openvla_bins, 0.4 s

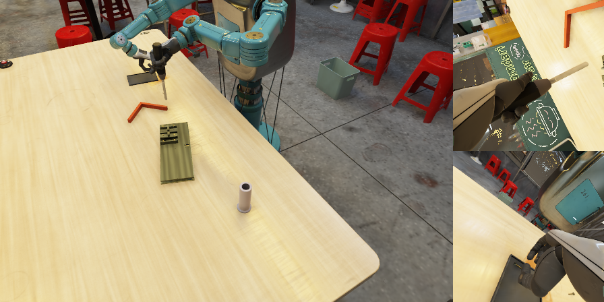R -387 -416 1559, 12 69 72, 98 -21 5, 3, tips 18 34 106, 18 60 108, 7 44 74. L -249 -276 1060, -15 93 -34, 98 10 -16, 0, tips 67 -96 78, 21 -32 72, 5 -29 60. Base. Camera 833, 1 -71 -71

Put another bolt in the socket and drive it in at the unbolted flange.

127 136 140 128 128 128 9 128 128 128 128 128 128 128 128 128 128 128 128 128 128 128 0 128 128 128 128 128 128 128 128 128 128 128 128
